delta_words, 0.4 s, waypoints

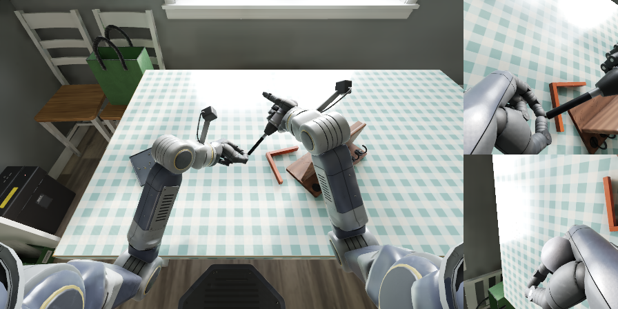R 110 349 461, -62 1 79, 49 79 37, 0, tips 16 22 124, 21 27 114, 6 42 76, -10 38 75, -22 36 73. L 47 455 330, 88 48 -7, 19 -47 -86, 0, tips 18 -38 106, 19 -51 108, 7 -44 66, -10 -42 59, -22 -41 54. Base. Head 0 53. Camera 598, 0 80 60, 100 0 0

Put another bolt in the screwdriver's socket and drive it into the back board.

R right 2 up 3 away 2 tipaway 0t506524494i504483484m500500497r500503492l501503486 L right 0 tipaway 0t500496498i500503499m500500500r500500500l501500500 B500500500
